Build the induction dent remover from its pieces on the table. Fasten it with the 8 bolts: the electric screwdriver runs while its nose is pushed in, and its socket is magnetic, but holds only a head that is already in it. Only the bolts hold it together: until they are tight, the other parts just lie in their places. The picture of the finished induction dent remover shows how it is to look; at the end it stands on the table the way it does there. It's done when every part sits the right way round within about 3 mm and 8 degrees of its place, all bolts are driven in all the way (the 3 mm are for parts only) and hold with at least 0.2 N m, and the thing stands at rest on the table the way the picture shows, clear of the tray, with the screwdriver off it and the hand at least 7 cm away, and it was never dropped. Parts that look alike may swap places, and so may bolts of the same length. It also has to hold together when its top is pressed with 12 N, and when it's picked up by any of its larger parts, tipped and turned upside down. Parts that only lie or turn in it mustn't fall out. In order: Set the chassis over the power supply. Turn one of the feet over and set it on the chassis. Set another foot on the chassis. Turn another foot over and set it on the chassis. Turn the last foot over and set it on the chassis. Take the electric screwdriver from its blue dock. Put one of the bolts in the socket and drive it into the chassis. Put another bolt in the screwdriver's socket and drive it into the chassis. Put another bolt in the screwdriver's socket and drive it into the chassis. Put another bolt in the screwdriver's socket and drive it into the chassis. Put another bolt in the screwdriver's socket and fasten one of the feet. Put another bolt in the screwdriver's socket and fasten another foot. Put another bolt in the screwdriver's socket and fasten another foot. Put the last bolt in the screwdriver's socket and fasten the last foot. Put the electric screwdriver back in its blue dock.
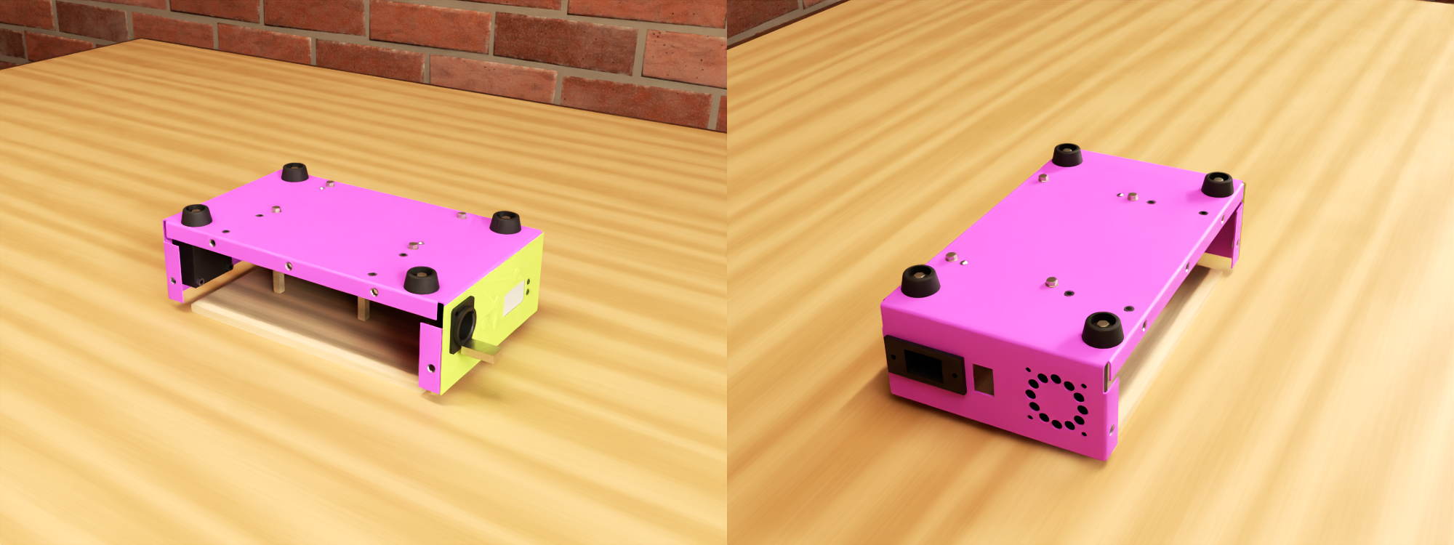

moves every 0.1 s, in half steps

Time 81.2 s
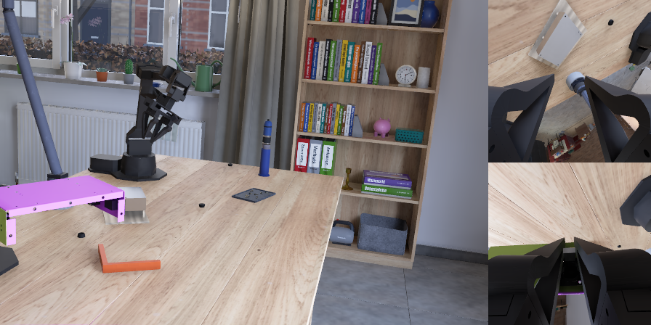C513 R389582477534586538428498570011 L431579658458588479447457427038

R543366533
R554376542
R563384552492494492500
R569394563492492492500
R574402572492490492500
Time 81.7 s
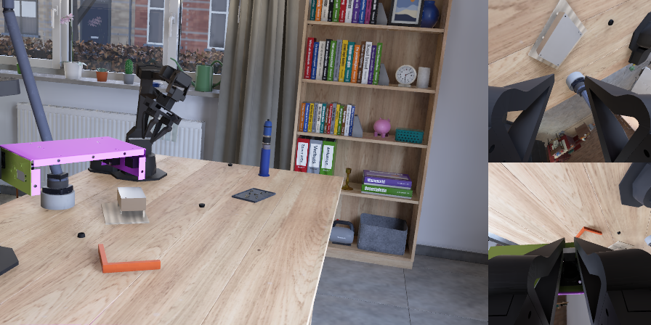C513 R398563483534586538428498569011 L431579658458588479447457427038

R576414580491490490500
R579422585491488490500
R577430592491488488500
R574436597493486487500
R569440602493484487500
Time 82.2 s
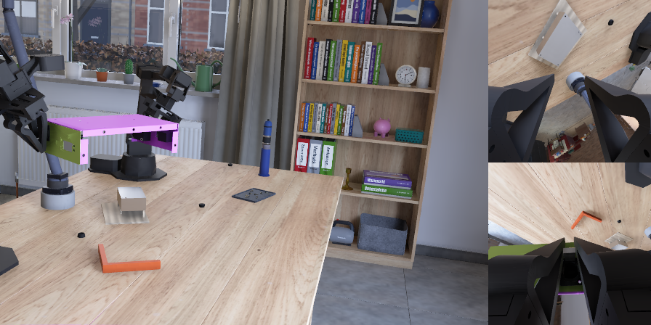C513 R412554498532587539424498565011 L431579658458588479447457427038

R566446607495482487500
R561450611495482489500
R557452612497480486500
R553454613497480486500
R551456613497478486500
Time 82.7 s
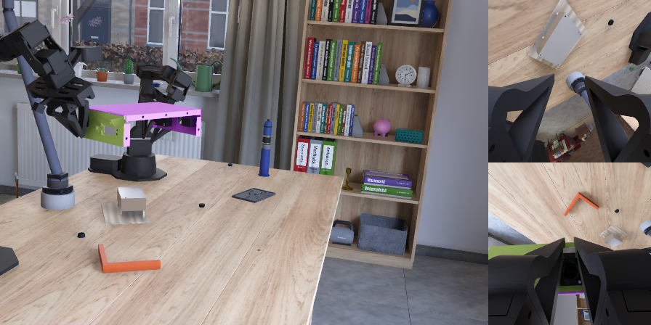C513 R424550517527587542418499556011 L431579658458588479447457427038

R547460616497478488500
R546468620498476490500
R541474622500474492500
R536476621500472492500
R528478621502472491500
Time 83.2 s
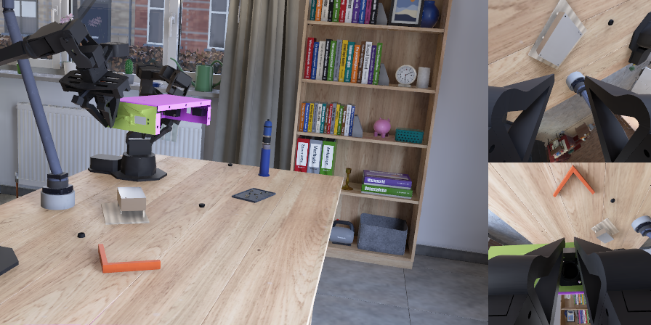C513 R432548539520587546410499543011 L431579658458588479447457427038

R522478620501472489500
R516480622501472489500
R510480623503470489500
R506482624504470491500
R500484626504470491500
